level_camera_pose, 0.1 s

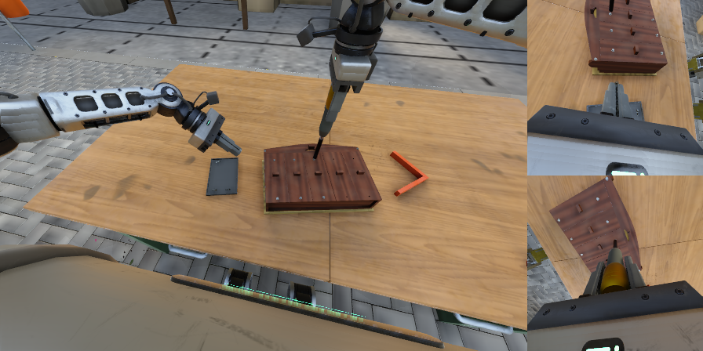R 155 244 356, 0 100 0, 14 0 99, 34. L -81 381 360, 72 68 -15, -20 0 -98, 2. Base. Head 11 55. Camera 1244, 0 82 58, 100 0 0
R539561339500600500514500599034 L480595340572568485480500402002 B500500500 E500500

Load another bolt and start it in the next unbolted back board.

R538558339498600500515500599025 L480595340572568485480500402000
